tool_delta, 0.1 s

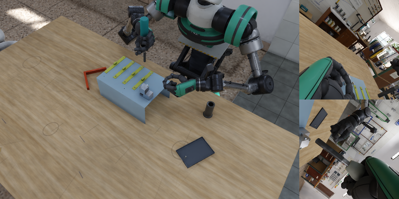R -51 658 771, -41 11 -91, 91 13 -39, 0, tips 15 52 119, 23 43 123, 5 36 118, -9 39 72, -22 37 69. L 62 775 734, -77 8 64, 63 -11 77, 0, tips 18 -40 106, 19 -52 107, 7 -44 67, -10 -41 60, -21 -41 54. Base. Camera 1013, -1 78 62, 100 1 0

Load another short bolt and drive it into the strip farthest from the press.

R470517517518502502500t514524484i491478485m499496497r500501494l501502491 L516490521495517507500t501498500i500502499m500500500r500500500l500500500
